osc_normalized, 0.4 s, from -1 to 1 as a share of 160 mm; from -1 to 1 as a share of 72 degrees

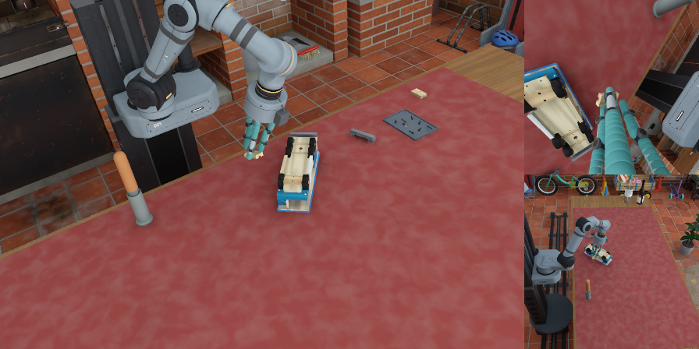R 432 154 138, -28 -22 -94, -20 -94 28, 31. Base. Camera 1423 -241 906, -72 30 -63, 47 87 -13

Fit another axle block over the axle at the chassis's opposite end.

[-0.060, 0.542, -0.026, -0.024, 0.120, 0.235, 0.67, 0.000, 0.000, 0.000]
